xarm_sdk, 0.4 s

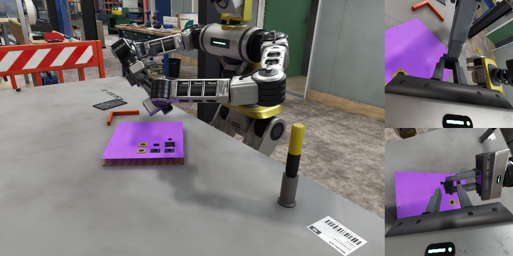R 406 16 183, -29 60 -75, 36 79 49, 37. L 398 45 156, -37 -79 -50, -89 14 44, 21. Base. Camera 836 921 485, -50 -77 -39, -84 55 0
right.set_servo_cartesian([406.0, 16.4, 183.2, 146.8, -26.4, 171.7])
right.set_gripper_position(289)
left.set_servo_cartesian([397.9, 45.0, 156.3, 139.0, -48.5, -65.7])
left.set_gripper_position(160)
base.move(0.0, 0.0, 0.0)

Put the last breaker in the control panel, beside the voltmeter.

right.set_servo_cartesian([402.5, 26.2, 171.0, 147.3, -26.4, 171.4])
left.set_servo_cartesian([397.9, 44.9, 156.6, 139.1, -48.4, -65.8])
left.set_gripper_position(84)
base.move(-0.2, 0.0, 0.0)
